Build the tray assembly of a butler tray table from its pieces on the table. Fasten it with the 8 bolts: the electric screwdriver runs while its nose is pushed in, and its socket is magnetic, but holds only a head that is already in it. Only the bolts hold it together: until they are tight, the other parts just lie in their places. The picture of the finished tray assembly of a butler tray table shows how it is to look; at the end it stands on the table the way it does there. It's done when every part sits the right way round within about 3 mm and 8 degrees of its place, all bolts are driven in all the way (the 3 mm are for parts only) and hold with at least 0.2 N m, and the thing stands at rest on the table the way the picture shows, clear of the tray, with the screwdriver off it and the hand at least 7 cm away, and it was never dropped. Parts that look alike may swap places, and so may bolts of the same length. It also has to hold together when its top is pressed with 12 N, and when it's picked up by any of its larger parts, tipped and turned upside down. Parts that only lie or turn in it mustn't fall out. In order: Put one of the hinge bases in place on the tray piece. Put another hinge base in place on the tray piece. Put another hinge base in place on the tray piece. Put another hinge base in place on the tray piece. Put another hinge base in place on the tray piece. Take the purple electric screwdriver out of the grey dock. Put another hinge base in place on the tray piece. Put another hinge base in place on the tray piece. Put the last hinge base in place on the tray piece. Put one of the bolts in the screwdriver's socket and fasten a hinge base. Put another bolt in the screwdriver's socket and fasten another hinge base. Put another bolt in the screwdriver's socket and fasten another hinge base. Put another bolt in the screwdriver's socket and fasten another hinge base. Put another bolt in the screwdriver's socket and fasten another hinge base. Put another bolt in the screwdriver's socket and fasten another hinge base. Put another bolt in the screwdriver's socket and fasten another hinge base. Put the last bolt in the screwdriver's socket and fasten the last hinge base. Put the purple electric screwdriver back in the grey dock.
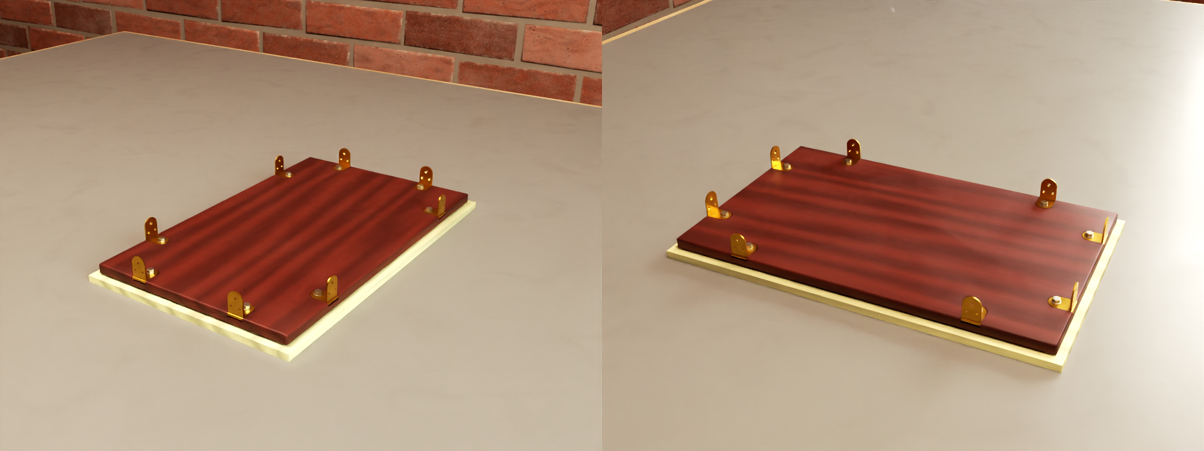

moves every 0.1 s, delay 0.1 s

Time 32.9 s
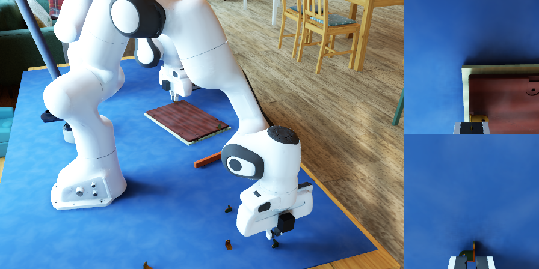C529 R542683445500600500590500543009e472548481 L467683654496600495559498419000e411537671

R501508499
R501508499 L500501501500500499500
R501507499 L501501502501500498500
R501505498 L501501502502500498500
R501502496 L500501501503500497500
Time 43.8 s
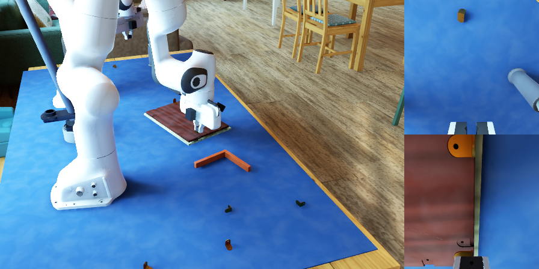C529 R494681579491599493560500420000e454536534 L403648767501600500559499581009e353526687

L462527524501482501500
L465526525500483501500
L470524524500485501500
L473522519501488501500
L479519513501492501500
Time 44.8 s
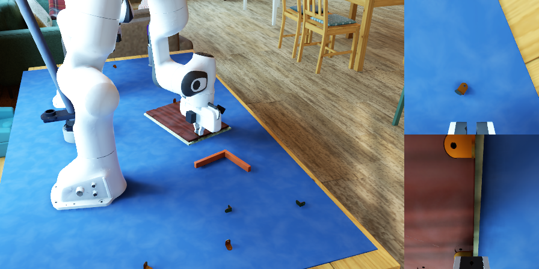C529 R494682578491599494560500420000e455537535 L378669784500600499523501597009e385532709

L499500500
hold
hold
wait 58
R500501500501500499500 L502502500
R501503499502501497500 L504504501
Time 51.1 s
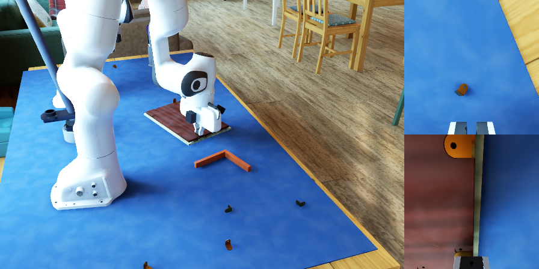C529 R494682578492599494560500420000e455537535 L378669784500600500523500597009e385532709

R500504499502501496500 L507509502
R500503499 L512514502
R500502500 L514521502
L513527502
R500501501501499499500 L509525501
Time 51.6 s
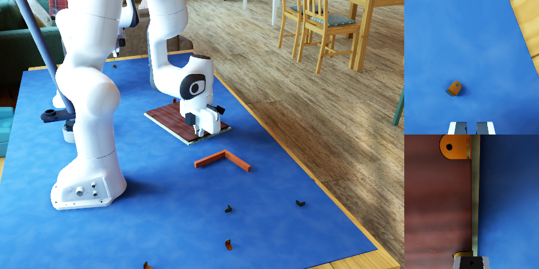C529 R494684578495600496559500420000e455538536 L383677785500600499523501597009e391536714

R501500500502499497500 L504516500
R500501500503500496500 L501508500
R500501500504500495500 L501507499
R499501500503500496500 L500507499
R499500501502500497500 L498507499
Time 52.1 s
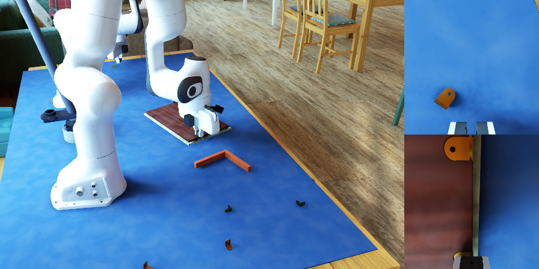C529 R494684578502600501560500420000e455538536 L385684785500600500523500597009e396541720

R499500501 L497506498
L496504498
L495501497
L494500496
L494499497
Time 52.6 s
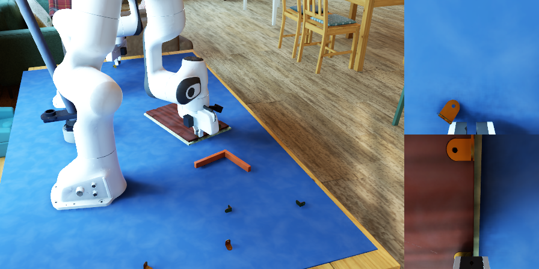C529 R494684578504600502560499420000e454538537 L384687784500600499523500597009e396543723

L494498496
L495497496
L495498496
L495499496
L495498496
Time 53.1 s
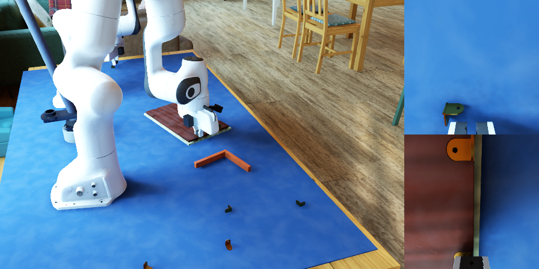C529 R494684578504600502560499420000e454538537 L380686782500600500523500597009e394541722

L496497497
L497495498
L499495493
L502496484
L503499484
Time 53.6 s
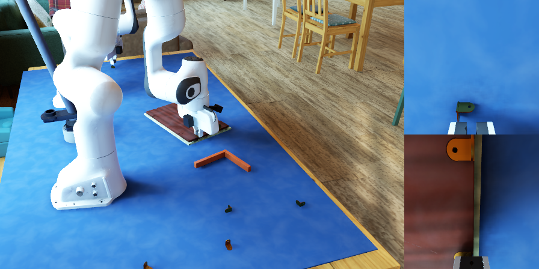C529 R494684578504600502560499420000e454538537 L379683779500600500523500597009e392539720

L502500493
hold
hold
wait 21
L501503500500501500500
L501507500
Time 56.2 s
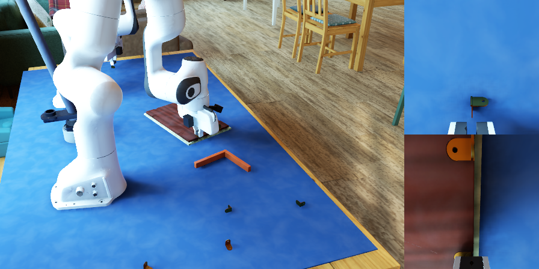C529 R494684578504600502560499420000e454538537 L379683776500600500523500597009e392538718

L500508500
L499507500
L498505501
L497503501
L495502501
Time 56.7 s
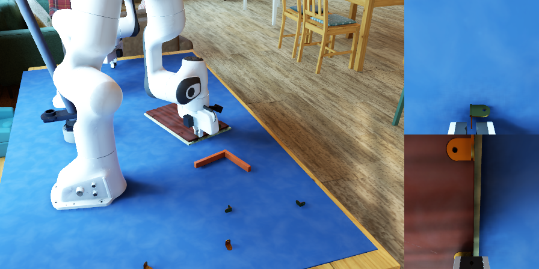C529 R494684578504600502560499420000e454538537 L379686776500600500524500597009e393540721

L495501501
L495501501
L495500501
L495501501
L495501502
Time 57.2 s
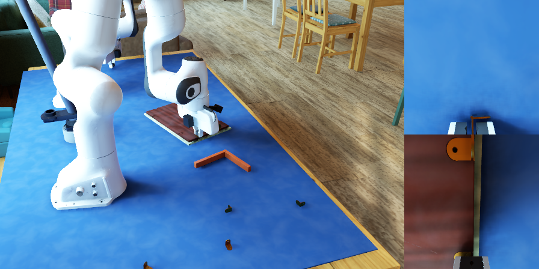C529 R494684578504600502560499420000e454538537 L377687777500600500524500597009e392541722

L495501501
L495500501
L496500501
L497500501
hold
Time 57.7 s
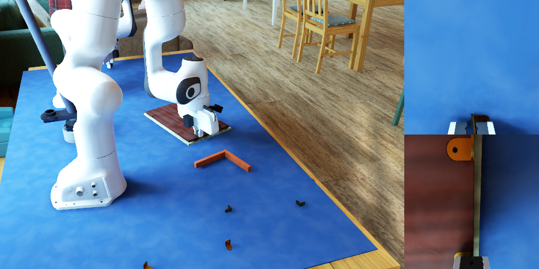C529 R494684578504600502560499420000e454538537 L374688777500600500524500597009e391541724

hold
L500500500500500500491
hold
hold
hold
hold
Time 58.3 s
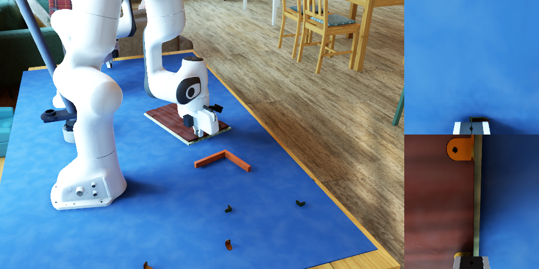C529 R494684578504600502560499420000e454538537 L374688777500600500524500597001e391541724

hold
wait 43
R500500500501500500514
R500500500501500500509
hold
hold
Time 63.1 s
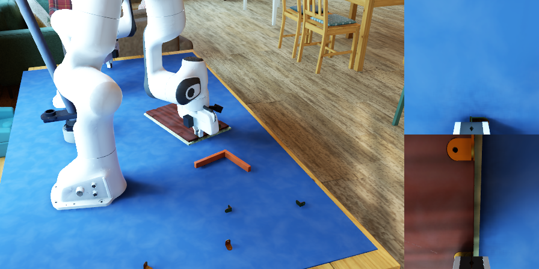C529 R494684578504600503560500420007e454538537 L374688777500600500524500597000e391541724

hold
R500496500 L500496500
R500491500 L500490500
R501483497 L504481500501502500500
R504476492499501500500 L509473496500504500500
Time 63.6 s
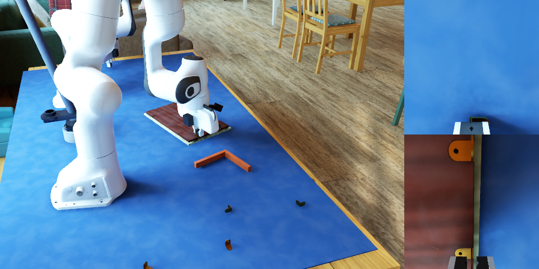C529 R494682578504600503560500420009e453537536 L374686777500600500524500597000e390540722

R512475479 L524472490500509501500
R519479464500502501500 L540478483499514501500
R524486454500503501500 L550487479499518501500
R526493452499504501500 L551492479499520501500
R526498453499504501500 L552496479499520501500
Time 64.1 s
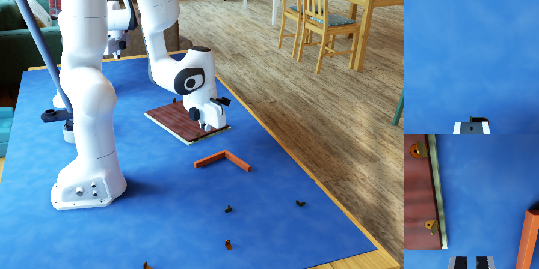C529 R500672567504600503558500419009e446530524 L386674772500600499540501592000e386531706

R524499454499503501500 L553499480499519500500
R521501454499503500500 L553499480499519500500
R519503453499504500500 L551498480498519500500
R516503451499504501500 L551497478498520501500
R514501450500503501500 L549497477498520501500
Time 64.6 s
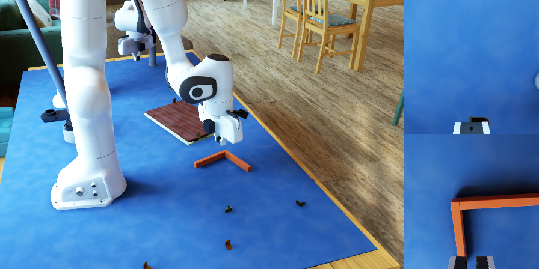C529 R513671539502600502553500415009e448530517 L417673759498600498572503570000e390530699

R511500449500503500500 L547497473498520500500
R508500448499504500500 L546497469498520500500
R503502448499504500500 L543498465498520500500
R500504448499503500500 L539500462498519500500
R497505448499503501500 L534500458498519500500
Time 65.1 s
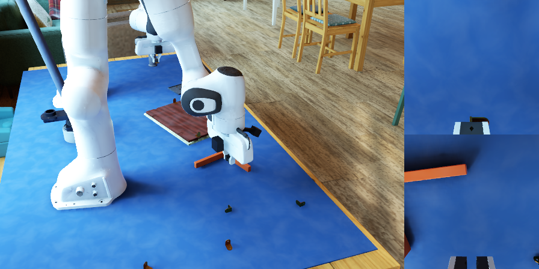C529 R518672511501600501547501412009e450530509 L442671744495600497592506538000e395530694

R495504448499504501500 L531499454498519499500
R494505449499504500500 L525498451498519499500
R494507450499503500500 L518500450498519500500
R495511459499502500500 L512501449498519500500
R496515469499502500500 L507501448498519499500
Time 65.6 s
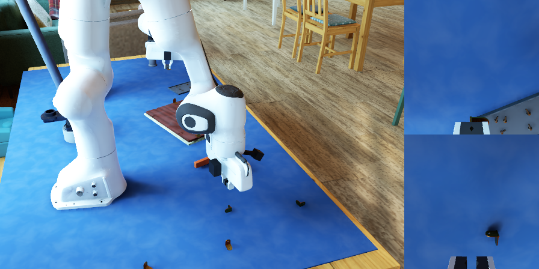C529 R515675484500600501543501410009e453531502 L457671718493600496600507503000e397530687

R497518482 L501500446497518499500
R498517492e518510498 L496499444497519500500
R499512499 L493498444497519500500
R499506500 L492498445497519500500
L492499446497519500500
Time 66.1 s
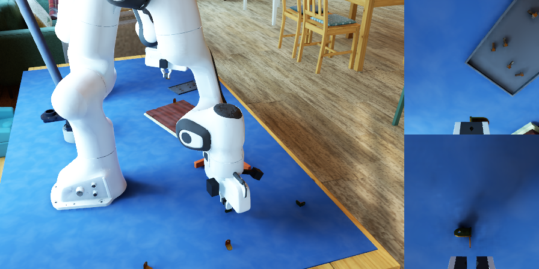C529 R513683475500600500541500409009e461536498 L456671689492600495594506467000e393528681

L492500447497519500500
L492501446497519499500
L492502444497519499500
L491505445497518500500
L492508448497517500500
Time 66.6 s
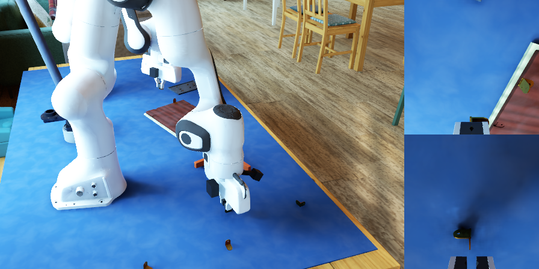C529 R513683475500600500541500409009e462536498 L452671659491599493576503436000e391528674

L493515458497514500500
L495521470498510500500
L496522484499505500500
L498518494
L500511501
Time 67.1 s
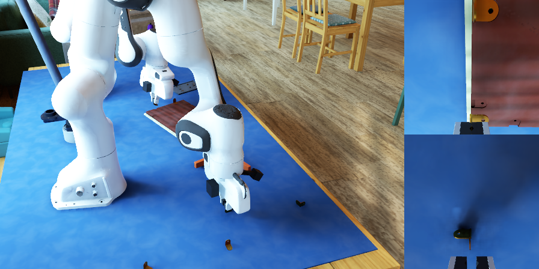C529 R513683475500600500541500409009e462536498 L448679640489599492560501420000e400532665

L500505501
L500501500
hold
hold
hold
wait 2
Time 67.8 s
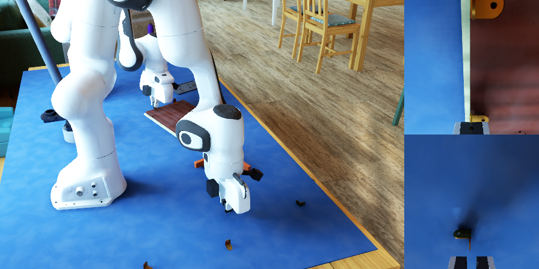C529 R513683475500600500541500409009e462536498 L448683639490599492560500420000e403534664

L500500500500501500500
hold
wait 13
R500502501 L500501501
R501505502500498500500 L500502501
R501507503 L500504500
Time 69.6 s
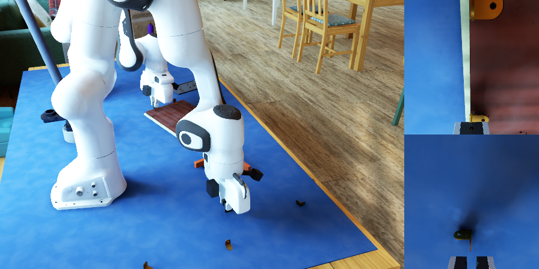C529 R513684475500600500542500409009e462537498 L448683640489599492560500420000e403534664

R501507502500499500500 L501504499
R501506500 L501503500
R501505500 L502503501501499499500
R503503501 L502503501501499498500
R504502501 L502502500501500497500
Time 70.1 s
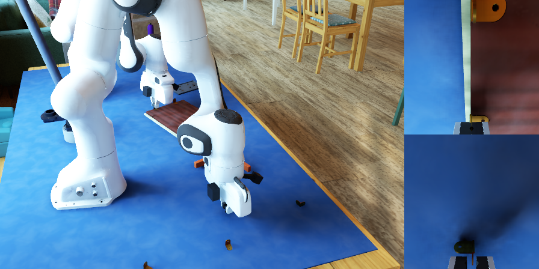C529 R514687476500600500543500410009e465539497 L448684640490599493560500420000e404535664

R504502501 L501502500502500497500
R503501502 L500503500504500495500
R504500502 L500504500504500495500
R506500503 L500504500503500496500
R506500503
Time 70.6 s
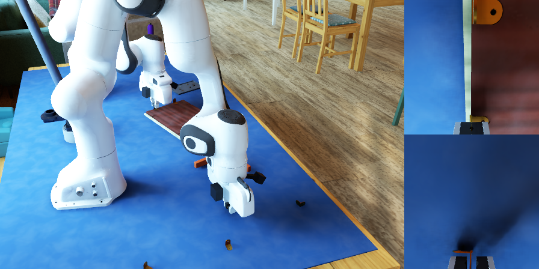C529 R516687476500600500543500410009e467540497 L448684640496600497560500420000e403535661

R505499503
R504499502
R504499502
R503500501
hold
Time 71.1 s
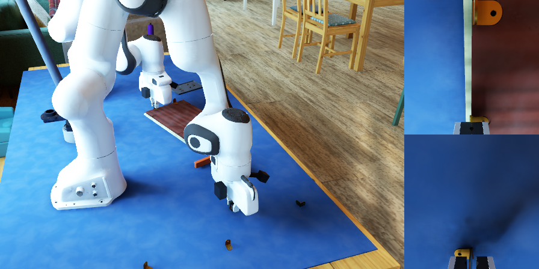C529 R519687478500600500543500410009e468540498 L448684640498600498560500420000e403535660

hold
R500500500500500500491
hold
hold
hold
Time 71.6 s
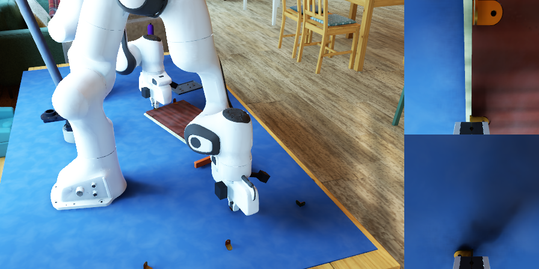C529 R519687478500600500543500410001e468540499 L448684640498600498560500420000e403535660

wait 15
L500503499
L499501500
L499499500499500502500
L499499499497500505500
L500499499496500505500
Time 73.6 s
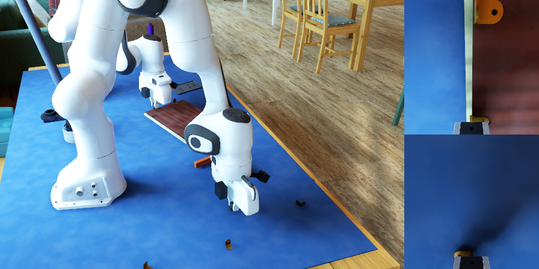C529 R519687478500600500543500410000e468540499 L448684640496600497560500420000e403535661

L500499499497500504500
L500500500498500502500
L501501500
L501502500
L501502500
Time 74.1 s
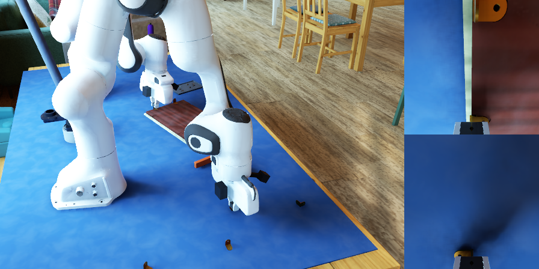C529 R519687478500600500543500410000e468540499 L448684640491599493560500420000e404535663

L501502501501500499500
L501502500502500498500
L501502500503500497500
L501503500504500495500
L501503500503500495500
